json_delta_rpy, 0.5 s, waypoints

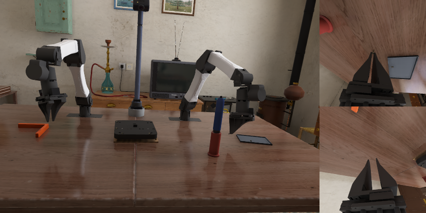R 471 -343 103, 22 19 -96, -68 74 -1, 18. L 428 437 60, 21 1 -98, -78 61 -16, 6. Camera 1360 -10 386, -97 11 -23, 10 99 7

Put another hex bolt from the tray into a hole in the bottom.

{"left": {"position": {"x": 2.5, "y": -116.3, "z": 5.7}, "rotation": {"roll": 9.9, "pitch": -9.7, "yaw": -27.7}, "grip": 0.07}}
